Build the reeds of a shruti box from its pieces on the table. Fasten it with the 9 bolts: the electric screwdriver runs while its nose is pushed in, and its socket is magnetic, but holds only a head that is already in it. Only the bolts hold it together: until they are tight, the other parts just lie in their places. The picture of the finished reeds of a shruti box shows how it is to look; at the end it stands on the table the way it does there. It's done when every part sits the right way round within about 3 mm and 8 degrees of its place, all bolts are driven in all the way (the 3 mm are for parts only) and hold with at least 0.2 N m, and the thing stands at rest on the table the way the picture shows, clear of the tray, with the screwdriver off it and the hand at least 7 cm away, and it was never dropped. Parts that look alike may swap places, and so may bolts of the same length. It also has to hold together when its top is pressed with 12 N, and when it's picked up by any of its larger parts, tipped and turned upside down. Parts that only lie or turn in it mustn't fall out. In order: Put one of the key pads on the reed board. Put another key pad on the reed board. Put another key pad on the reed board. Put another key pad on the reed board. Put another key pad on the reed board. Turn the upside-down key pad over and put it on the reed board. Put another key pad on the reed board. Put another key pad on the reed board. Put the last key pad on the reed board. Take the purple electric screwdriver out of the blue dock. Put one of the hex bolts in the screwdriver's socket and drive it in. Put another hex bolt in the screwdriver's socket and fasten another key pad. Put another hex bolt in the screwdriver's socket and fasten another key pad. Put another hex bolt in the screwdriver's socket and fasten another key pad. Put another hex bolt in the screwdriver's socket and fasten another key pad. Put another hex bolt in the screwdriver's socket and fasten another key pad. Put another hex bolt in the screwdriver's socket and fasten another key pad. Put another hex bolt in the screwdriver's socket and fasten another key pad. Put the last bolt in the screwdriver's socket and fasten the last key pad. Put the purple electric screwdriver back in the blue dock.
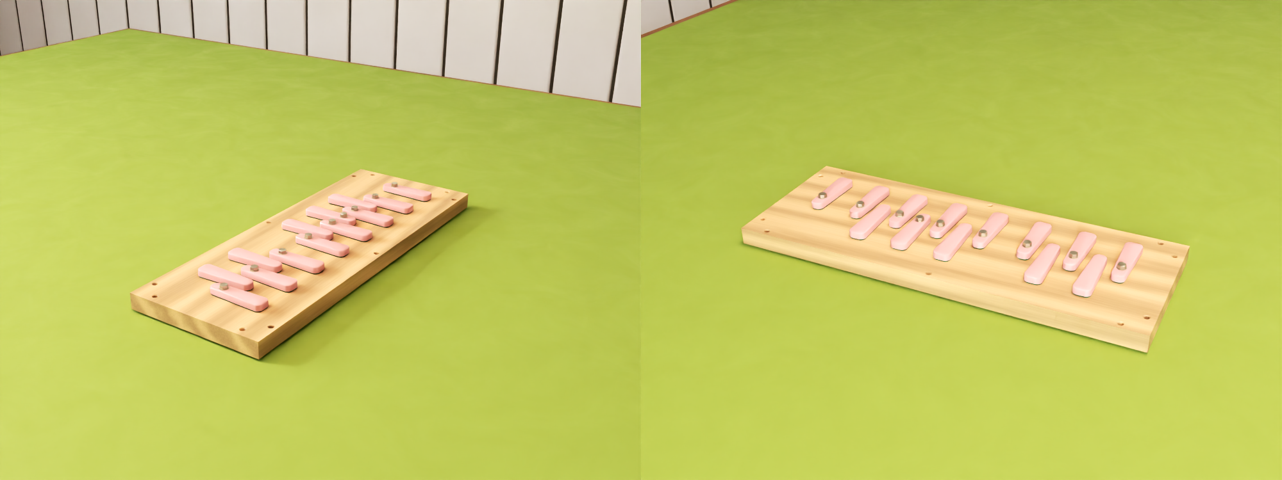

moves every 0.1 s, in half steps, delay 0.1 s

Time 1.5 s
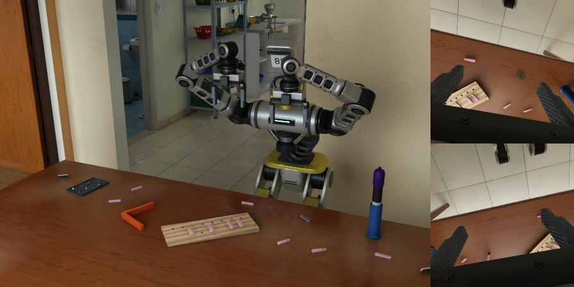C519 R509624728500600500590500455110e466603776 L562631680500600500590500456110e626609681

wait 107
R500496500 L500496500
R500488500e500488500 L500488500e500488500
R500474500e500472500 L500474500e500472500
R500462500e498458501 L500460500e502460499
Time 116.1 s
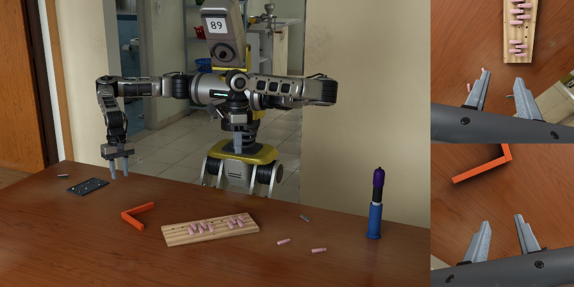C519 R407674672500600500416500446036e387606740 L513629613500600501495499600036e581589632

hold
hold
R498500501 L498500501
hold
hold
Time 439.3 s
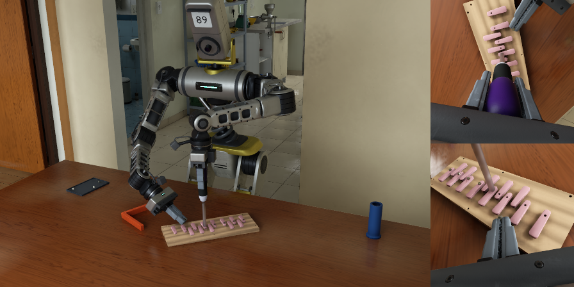C519 R468699628573557461453500412002e423655720 L485662622501600500519500598034e552600648

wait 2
L500508500
L500502500
L500500500
L500500500
L500500500
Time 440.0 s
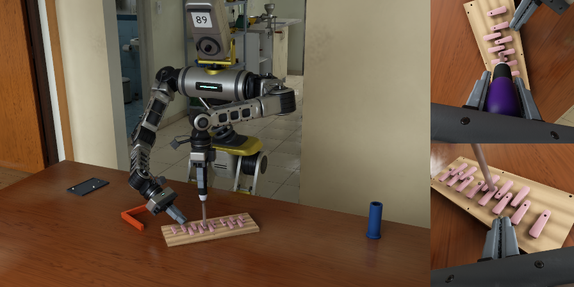C519 R468699628573557461453500412002e423655720 L485661622501600500519500598034e552600648

hold
hold
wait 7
L500496500
L500490500e501490502
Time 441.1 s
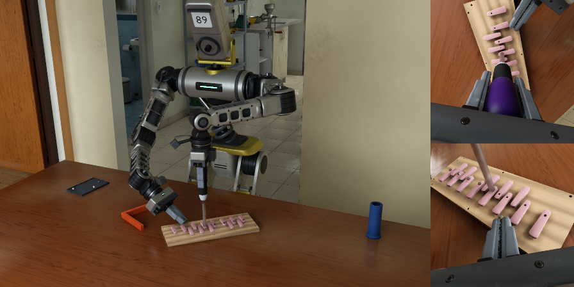C519 R468699628573557461453500412002e423655720 L485661622501600500520500598034e552600648

Re504500499 L499478498
L499462498
L499446498
R497508503 L499434498
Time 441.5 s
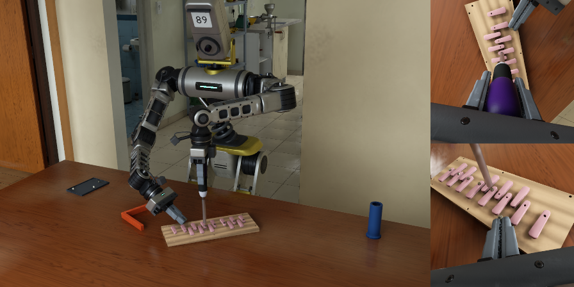C519 R468699628573557461453500412002e424654720 L485657622501600500520499598034e552596648

R495498503 L498420501
R490484509502500499500 L492418508
R491464519497498490500 L481432528
R496452530490494480500 L469452548
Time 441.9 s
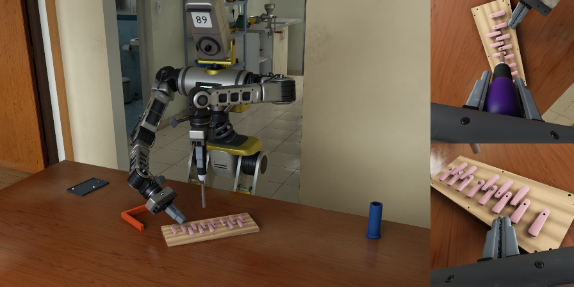C519 R468697629573557461453500412002e422655721 L485642622500600500520499598034e551590649

R503450549485490467500 L456472568
R508452560480488458500 L448482578
R507462566479488452500 L446488585
R504472561479490452500 L451488579501498502500
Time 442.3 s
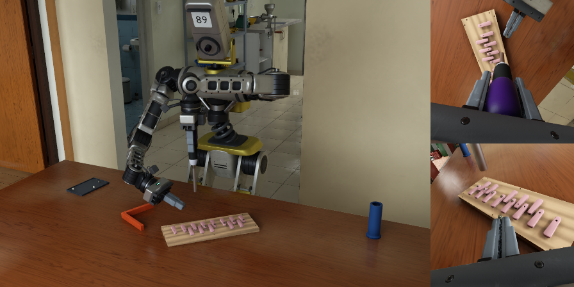C519 R468686640587531462459501409002e418663734 L475634638501600500520500598034e544585650

R500482548482494463500 L465490561
R500488531487496476500 L477492539
R502494516494496487500 L491498519
L497500505
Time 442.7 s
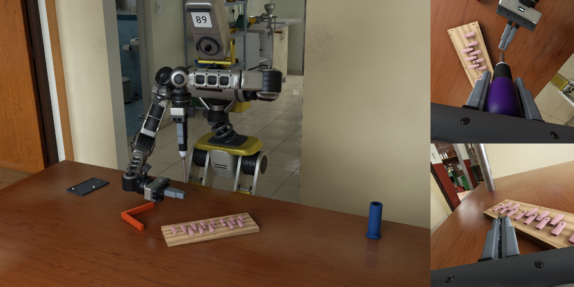C519 R468683648593507463463500407002e420668740 L468633649500600500519500598034e540584651

hold
R500500500 L500498500
hold
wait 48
L500502500
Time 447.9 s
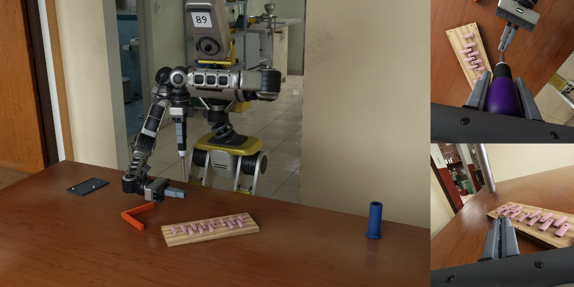C519 R468683649593505464464500407002e421668740 L468633649500600500519500598034e540584651

L500510500
L500520500
L498530501
L498532501
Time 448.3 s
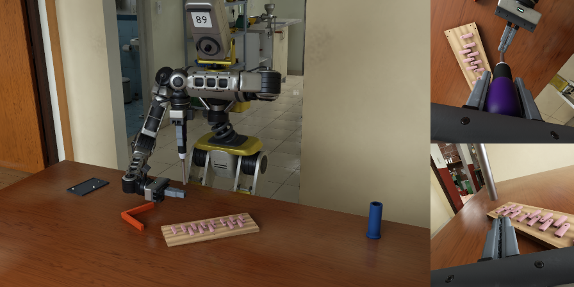C519 R468683649593505464464500407002e421668740 L468636649500600500519500598034e540585651

L500526500
R500498500 L499520498
L499516498
L500514500
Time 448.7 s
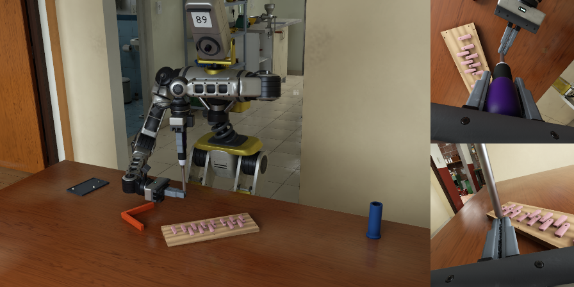C519 R468683649593505464464500407002e421668740 L467641649500600500519500598034e540588650

L500516500e498500501
L500516500
hold
hold
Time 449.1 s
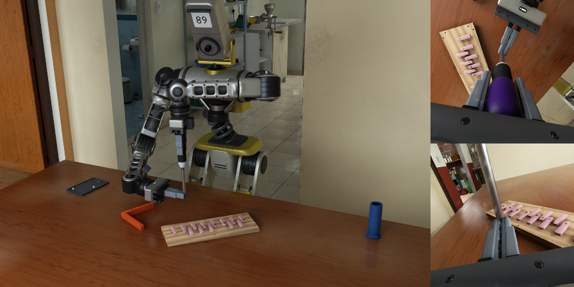C519 R468683649593506464464500407002e421668740 L467643649500600501519499598034e539588650

hold
hold
L501504502
L501500502
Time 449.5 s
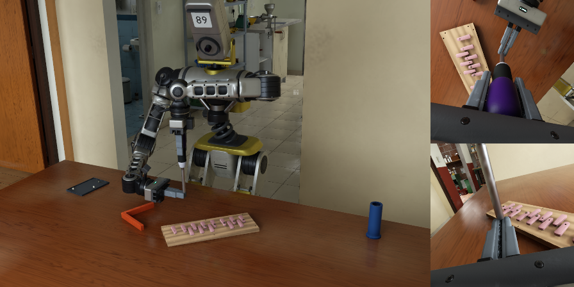C519 R468683649593506464464500407002e421668740 L467643649500600501519499598034e540588650

L502498501
L502498499
hold
hold
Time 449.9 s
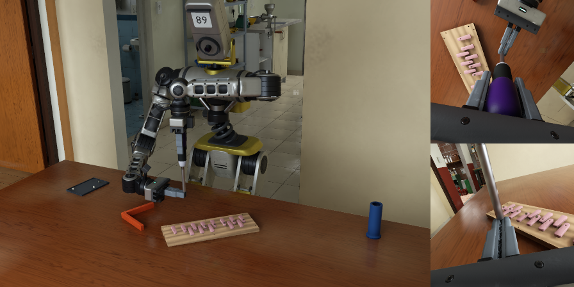C519 R468683649593505464464500407002e421668740 L467642649500600500519500598034e540588650

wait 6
L501502502
R500498500500500500508
hold
hold
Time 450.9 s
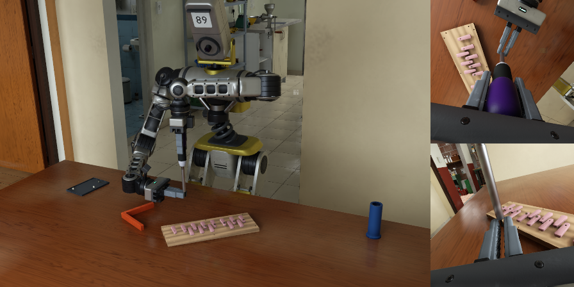C519 R468683649593506464464500407010e421668740 L467642649500600500519500598034e540587650

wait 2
L500498500
R497500503 L500494500
R489500505 L500490500
R476500511 L500490500
R460500519505500503500 L501494498
